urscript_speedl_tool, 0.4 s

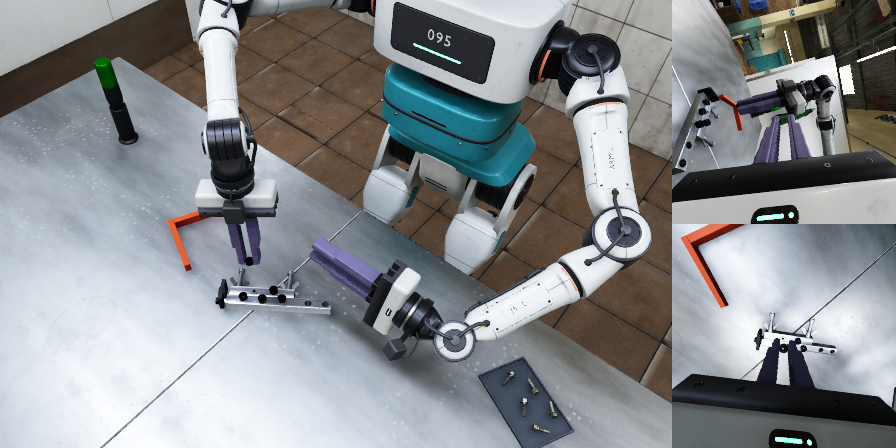R -154 856 649, 4 99 -11, 100 -5 -4, 16. L -20 762 589, -81 -15 57, 19 -98 1, 16. Base. Camera 1723, 1 76 65, 100 -1 0

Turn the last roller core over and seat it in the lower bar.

speedl(in_tool([-0.005, 0.001, 0.122, 0.08, 0.22, 0.02]), a=5) # right
rq_move(236) # right
speedl(in_tool([-0.026, -0.022, -0.153, 0.35, -0.37, 1.08]), a=5) # left
rq_move(224) # left
set_base([0.000, 0.000, 0.000])
